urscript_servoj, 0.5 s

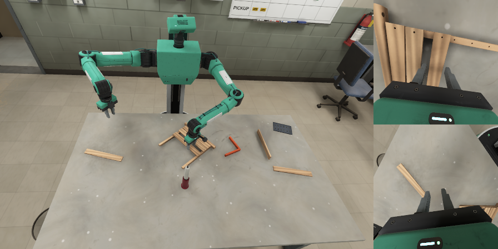R joints 115 67 -108 99 -80 93 -21, 560 -443 252, -1 0 -100, -78 63 1, 29. L joints 80 21 -93 79 83 -82 -83, 659 75 41, 0 0 -100, 63 -77 0, 48. Torso joints 571. Base. Camera 1467 -101 1127, -68 11 -73, 8 99 8
servoj([2.0077, 1.1739, -1.8909, 1.7250, -1.3916, 1.6272, -0.3647]) # right
rq_move(187) # right
servoj([1.4038, 0.3736, -1.6220, 1.3718, 1.4413, -1.4232, -1.4423]) # left
rq_move(144) # left
set_torso([0.571])
set_base([0.000, 0.000, 0.0000])

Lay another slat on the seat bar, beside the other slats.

servoj([1.4222, 0.3632, -1.5879, 1.3845, 1.4471, -1.4702, -1.1474]) # left
set_base([0.000, 0.000, -0.0001])
